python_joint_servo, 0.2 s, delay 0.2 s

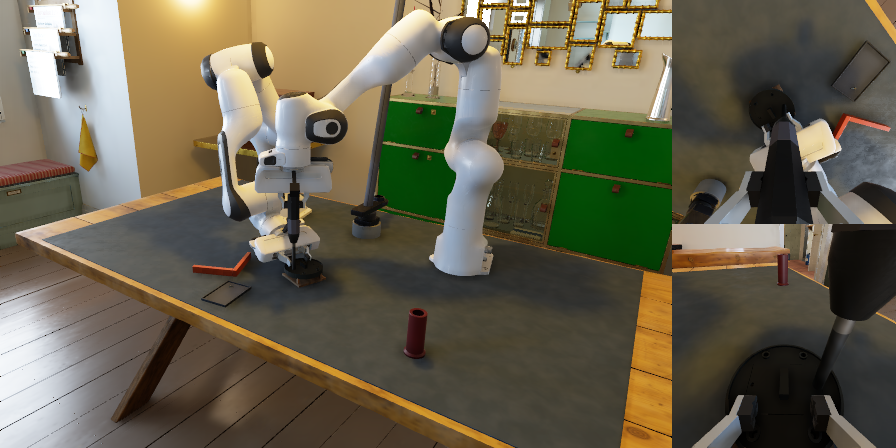R joints 3 33 29 145 142 56 -9, 390 -2 47, 32 89 -34, 94 -34 0, 44. L joints 51 1 -8 133 1 46 83, 431 13 229, 0 0 -100, 64 -77 0, 32. Camera 1394 772 633, -79 -51 -35, -55 83 3
right.servo_j([0.059, 0.578, 0.507, 2.532, 2.476, 0.984, -0.165])
right.gripper.move(0.044)
left.servo_j([0.889, 0.025, -0.139, 2.326, 0.011, 0.797, 1.440])
left.gripper.move(0.032)

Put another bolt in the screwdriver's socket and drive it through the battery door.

right.servo_j([0.060, 0.582, 0.505, 2.530, 2.477, 0.981, -0.166])
left.servo_j([0.889, 0.029, -0.139, 2.334, 0.012, 0.780, 1.439])
left.gripper.move(0.000)
